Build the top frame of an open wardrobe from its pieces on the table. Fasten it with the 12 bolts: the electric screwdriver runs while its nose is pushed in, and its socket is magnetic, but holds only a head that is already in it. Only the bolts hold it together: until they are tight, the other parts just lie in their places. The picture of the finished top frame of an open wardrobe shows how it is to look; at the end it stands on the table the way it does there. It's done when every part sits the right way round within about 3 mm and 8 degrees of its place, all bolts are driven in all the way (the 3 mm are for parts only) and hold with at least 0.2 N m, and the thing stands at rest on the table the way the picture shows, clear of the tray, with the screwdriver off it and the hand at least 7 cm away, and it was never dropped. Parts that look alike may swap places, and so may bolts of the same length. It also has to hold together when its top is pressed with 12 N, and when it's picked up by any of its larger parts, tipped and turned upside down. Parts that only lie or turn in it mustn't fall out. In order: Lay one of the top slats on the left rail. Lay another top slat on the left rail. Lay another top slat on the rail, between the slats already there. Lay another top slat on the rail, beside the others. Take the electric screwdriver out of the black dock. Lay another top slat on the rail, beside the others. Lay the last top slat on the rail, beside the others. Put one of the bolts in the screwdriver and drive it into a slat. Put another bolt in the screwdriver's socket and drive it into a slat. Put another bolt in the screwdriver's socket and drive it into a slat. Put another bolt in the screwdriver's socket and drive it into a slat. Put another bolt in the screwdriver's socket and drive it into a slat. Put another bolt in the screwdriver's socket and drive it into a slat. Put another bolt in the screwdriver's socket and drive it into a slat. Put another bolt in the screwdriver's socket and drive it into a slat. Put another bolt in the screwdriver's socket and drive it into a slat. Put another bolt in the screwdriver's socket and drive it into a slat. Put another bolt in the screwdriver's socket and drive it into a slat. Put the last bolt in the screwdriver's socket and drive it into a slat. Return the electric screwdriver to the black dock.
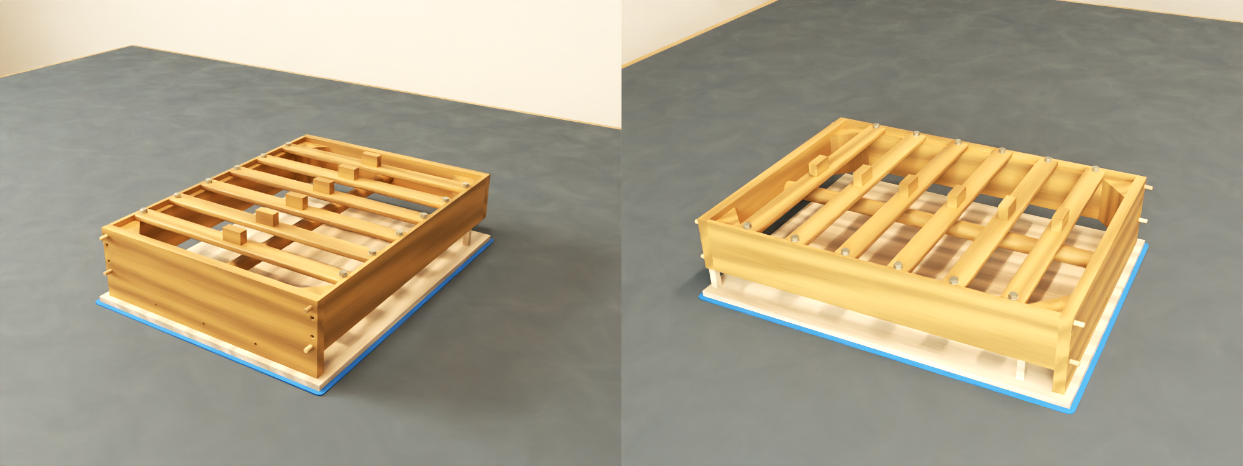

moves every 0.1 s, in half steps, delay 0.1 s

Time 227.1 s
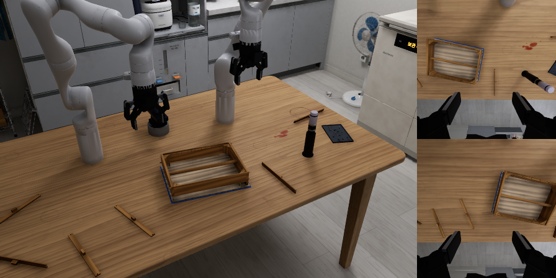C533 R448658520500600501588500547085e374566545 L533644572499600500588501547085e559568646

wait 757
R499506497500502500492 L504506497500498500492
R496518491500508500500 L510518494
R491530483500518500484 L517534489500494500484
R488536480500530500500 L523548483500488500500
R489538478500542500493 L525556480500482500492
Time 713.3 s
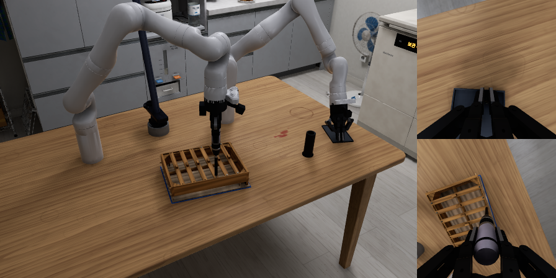C533 R503674525501600500497500400031e434582561 L644730608507588453401500485002e598598674

R500504500 L500498500
R500502500
R500504500 L500498500
L501502498
hold
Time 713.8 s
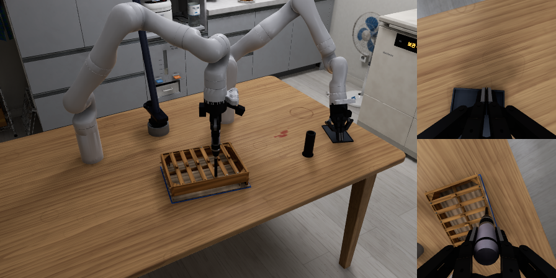C533 R503675525501600500497500400031e434582561 L644730608507588453401500485002e598598674

R500500500
hold
L500502500
hold
hold
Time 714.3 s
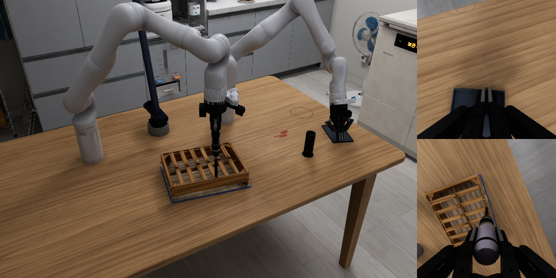C533 R503675525501600500497500400031e434582561 L644730608507588453401500485002e598598674

hold
hold
hold
hold
hold
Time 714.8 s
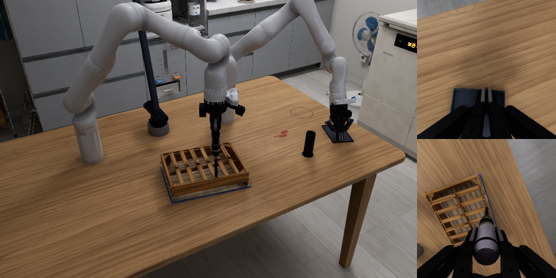C533 R503675525501600500497500400031e434582561 L644730608507588453401500485002e598598674

hold
hold
hold
hold
hold
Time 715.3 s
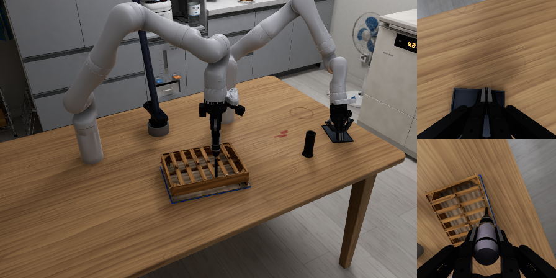C533 R503675525501600500497500400031e434582561 L644730608507588453401500485002e598598674

hold
hold
hold
hold
hold
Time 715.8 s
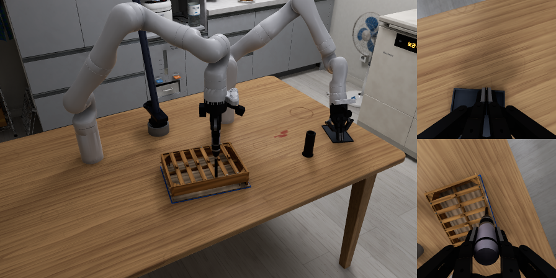C533 R503675525501600500497500400031e434582561 L644730608507588453401500485002e598598674

hold
hold
hold
hold
R500502500 L500496500
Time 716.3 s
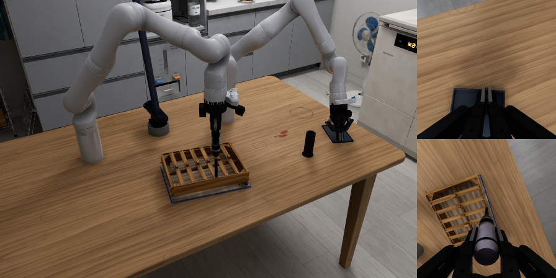C533 R503675525501600500497500400031e434582561 L644730608507588453401500485002e598598674

R498506499 L498482499
R497512501 L497464498
R497516501 L493446496502498501500
R497516501 L483442493503496504500
L472442489502494505500
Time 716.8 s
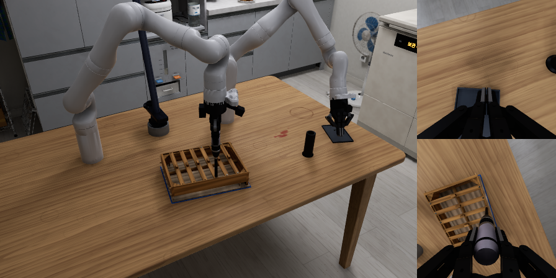C533 R503676525501600500497500400031e434581561 L642720607507589454401499484002e592591672

L461452488504490509500
L454456484505486512500
R497514501 L447464480507482516500
L446470482509478517500
L442474477510474519500e451464436
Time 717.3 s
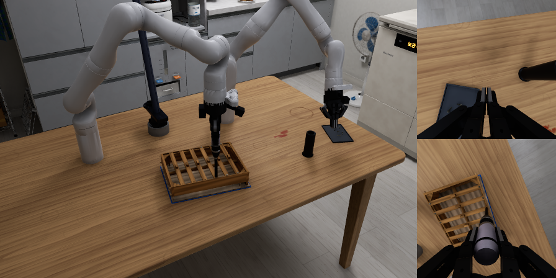C533 R503676526501600500497500400031e434581561 L629710603503591459405489470002e580579662

L444478481512472520500
L444482481513470521500
L443484482518466521500e452478425
L441486479519462524500e448482412
L444486481520460522500e451488415
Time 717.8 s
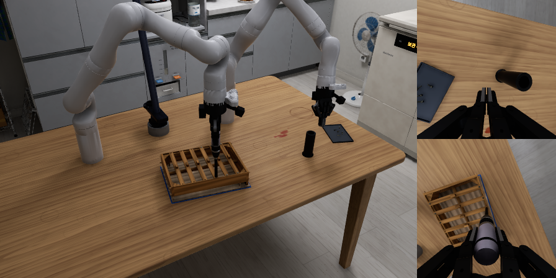C533 R503676526501600500497500400031e434581561 L614705598495595471423477441002e567573644

L448488482521462521500e455494425
L449488481521462521500e456498427
L449488481522462519500e457502430
R497512501 L449488481523462517500e457504433
L446488482523462517500e456508432
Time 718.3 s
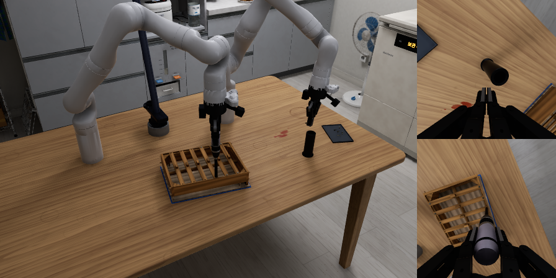C533 R503676526501600500497500400031e434581561 L600701593486598485453480414002e555572626

R497514501 L446490482523460515500e456512432
L444488481524460514500e452516430
L441486479526462515500e449520431
L439486478525464512500
L439486478522468510500
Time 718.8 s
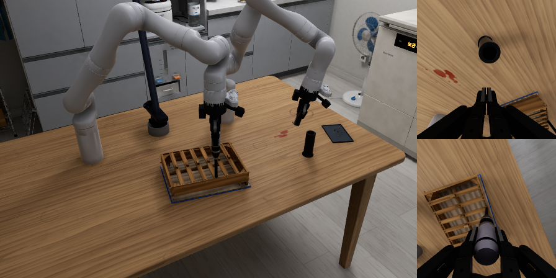C533 R503677526501600500497500400031e434581561 L587698589477597497486494401002e545575612

L438488479520472509500e462508470
L438490479518476508500
R497512501 L438496479516480504500e470500488
L440498480512484502500
R497512501 L443504482510488503500
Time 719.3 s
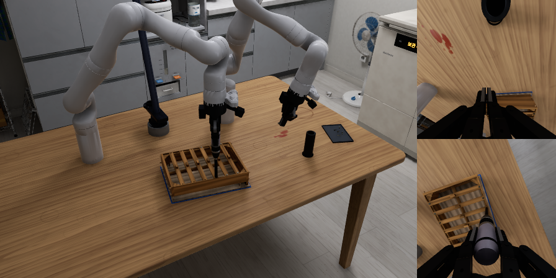C533 R503677526501600500497500400031e434581561 L569695583471595507511511401002e533576606

L454510488507492504500
L469514494505494503500
R497512501 L480514496
L489512499
L491510500
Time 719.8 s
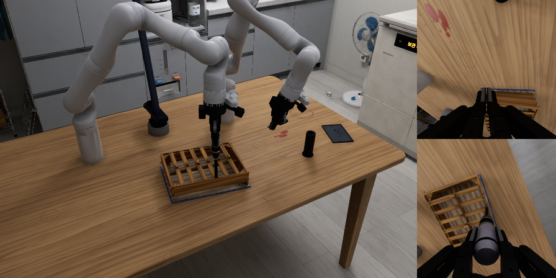C533 R503677526502600500497500400031e434581561 L561698581469595510516515402002e530576604

R497512501501500503500
hold
R497514501
hold
hold
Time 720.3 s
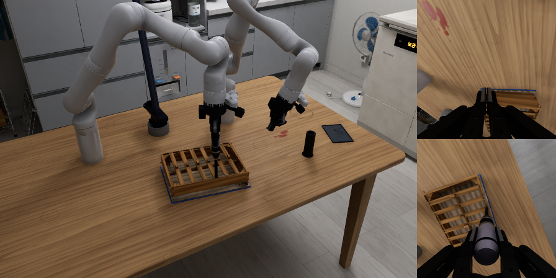C533 R503677526501600500498500400031e434581561 L560699581469595510516515402002e530576604

hold
hold
L500502500
hold
hold
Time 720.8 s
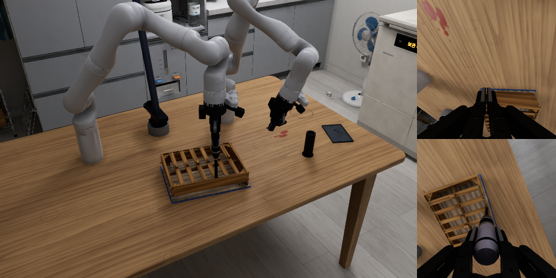C533 R503677526501600500497500400031e434581561 L560699581469595510516515402002e530577604

hold
hold
hold
hold
hold
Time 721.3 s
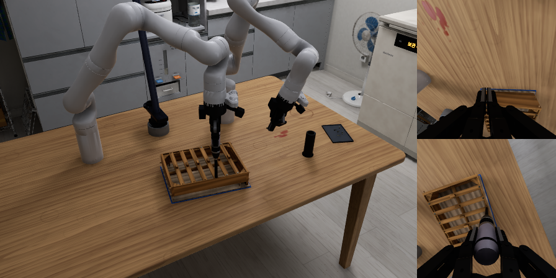C533 R503677526501600500497500400031e434581561 L560699581469595510516515402002e530577604

hold
hold
hold
hold
hold
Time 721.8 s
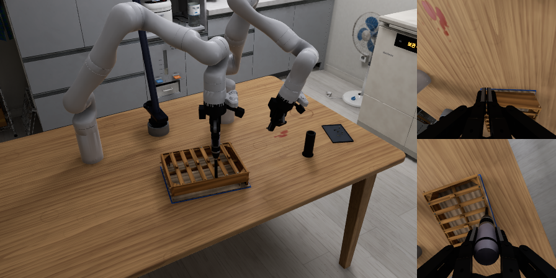C533 R503677526501600500497500400031e434581561 L560699581469595510516515402002e530577604

hold
hold
hold
hold
hold
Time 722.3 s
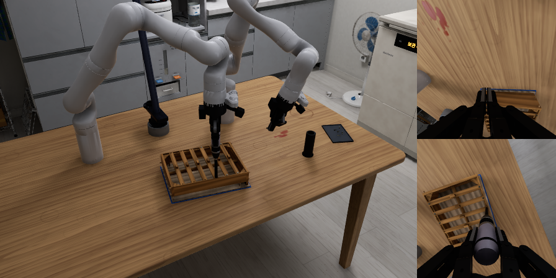C533 R503677526501600500497500400031e434581561 L560699581469595510516515402002e530577604

hold
hold
hold
hold
hold
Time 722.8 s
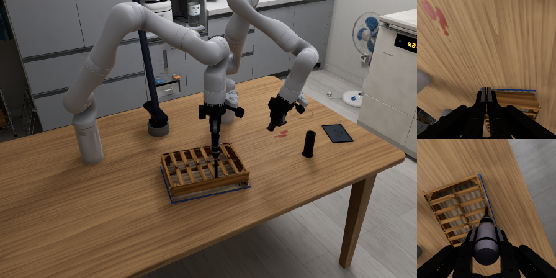C533 R503677526501600500497500400031e434581561 L560699581469595510516515402002e530577604

hold
hold
hold
hold
hold
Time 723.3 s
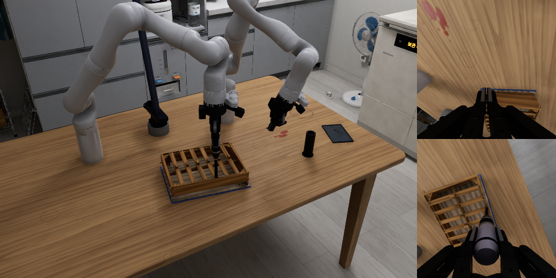C533 R503677526501600500497500400031e434581561 L560699581469595510516515402002e530577604

hold
hold
hold
hold
hold
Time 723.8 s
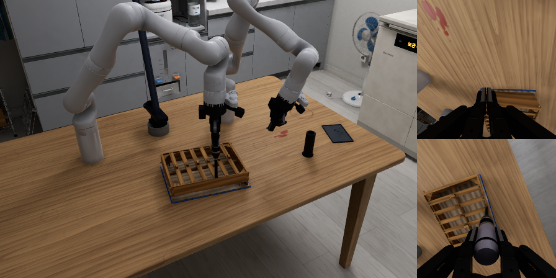C533 R503677526501600500497500400031e434581561 L560699581469595510516515402002e530577604

hold
R497504501
R496490500
R502472505502500501500
R510450515
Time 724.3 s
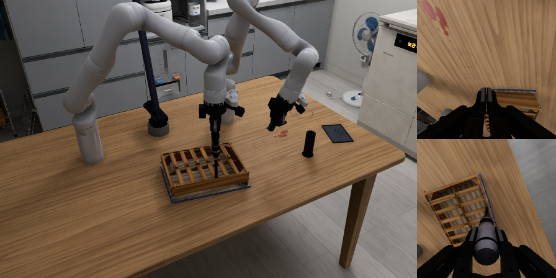C533 R503675526501600500497500400031e433581561 L560699581469595510516515402002e530577604

R525436532502500497500
R536444550503500490500
R539454561507500483500
R535458561510500478500
R528466557511500472500
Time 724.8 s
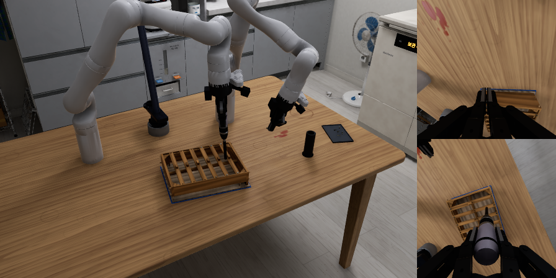C533 R511662538512599505497506400031e430578565 L560699581469595510516515402002e530577604

R525474558513500468500
R523478557514500467500
R523482557514500467500
R527484558513500468500
R533484560511500472500
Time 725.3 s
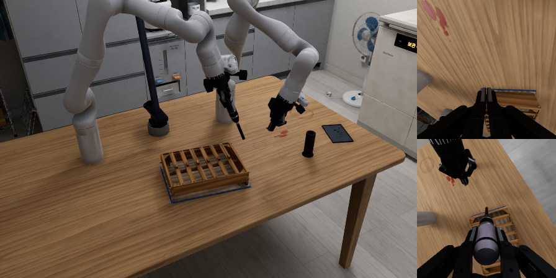C533 R518657554539591517501518402031e415569568 L560699581469594510516515402002e530577604

R537486562510500478500
R542488560508500482500
R540492552505500487500
R532498536e515504515
R523502520
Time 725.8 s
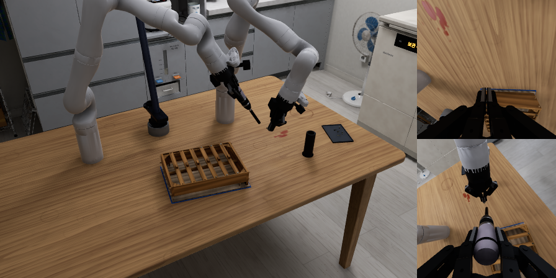C533 R528655568551583521503523403031e414568570 L560699581469595510516515402002e530577604

R515506510
R506506506
R502502501
hold
hold
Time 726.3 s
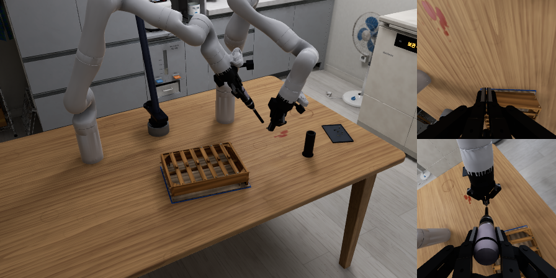C533 R530656569551583522503523403031e416569571 L560699581469595510516515402002e530577604

hold
hold
R500498500
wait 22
R503504502
R508512502
R512522507
R516526509
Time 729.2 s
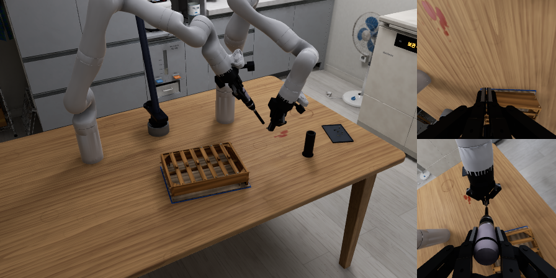C533 R531659570551583522503523403031e418570571 L560699581469595510516515402002e530577604

R516524509
R511516504
R506508501
R503506502 L500498500
R503504502501500498500
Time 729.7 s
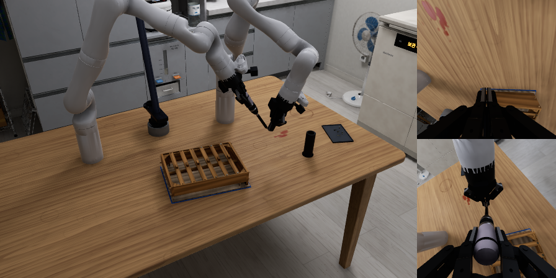C533 R534663571551583521503523403031e421572571 L560699581469594510516515402002e530576604

R503504502
R503504502503504499500
R502502501506510501500
R502502501511518504500
R500500500515526506500
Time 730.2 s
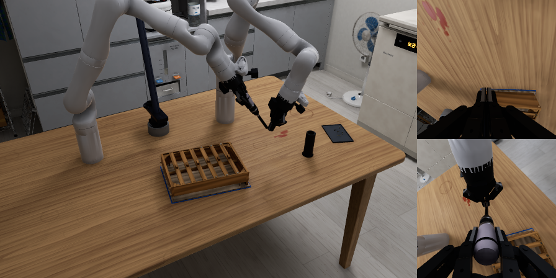C533 R535665571552583522496528404031e422572571 L560699581469595510516515402002e530576604

R499498502518530508500
R499500502518532508500
R500500500518532508500
R500500500520532509500
R500500500520532509500
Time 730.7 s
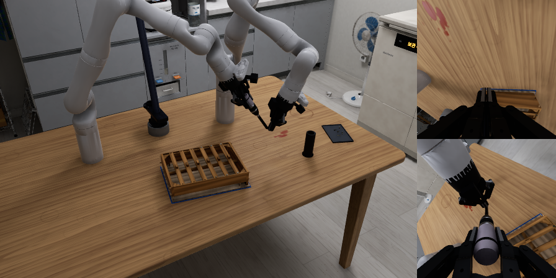C533 R535665571552583521467542416031e422572573 L560699581469595510516515402002e530576604

R500500500520532509500
R499500502518534508500
R499500502518532508500
R500500500518532508500
R500500500520532509500
